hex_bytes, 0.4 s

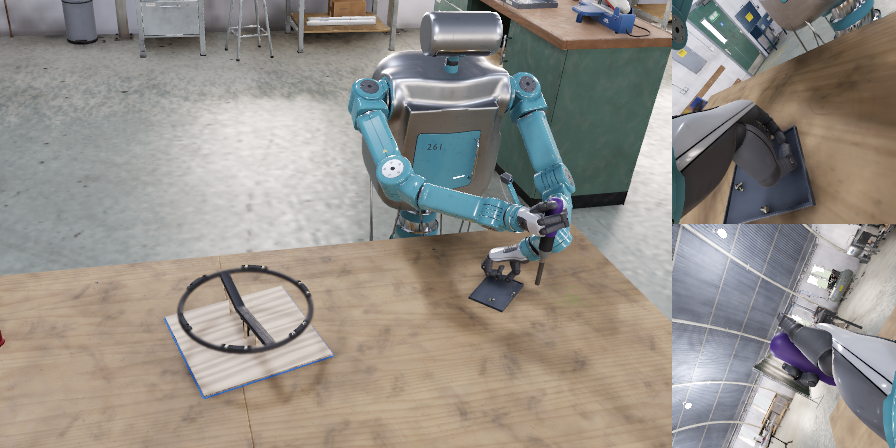R 549 714 1258, 87 -42 -25, -28 -3 -96, 0, tips 67 95 78, 21 30 76, 5 28 63. L 492 1094 1532, -7 100 2, 93 7 -36, 0, tips 18 -39 104, 19 -56 106, 7 -43 66. Base. Camera 1093, 3 52 85, 100 -5 0

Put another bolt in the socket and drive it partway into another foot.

800800800800800800FFF800800800800800800800800800800800800800800800FFF8017EC80280381C8028017F37E8800800800
